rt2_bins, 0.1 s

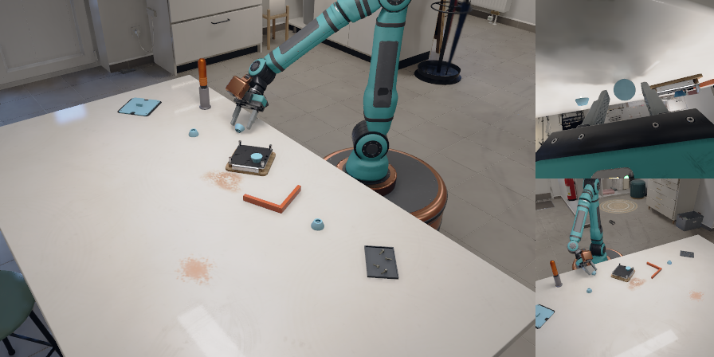R 596 -11 788, 52 58 -62, -74 67 0, 56. Base. Camera 948 1628 1691, -22 -79 -57, -96 27 0

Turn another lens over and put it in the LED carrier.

0 128 129 127 128 128 128 125 128 128 128
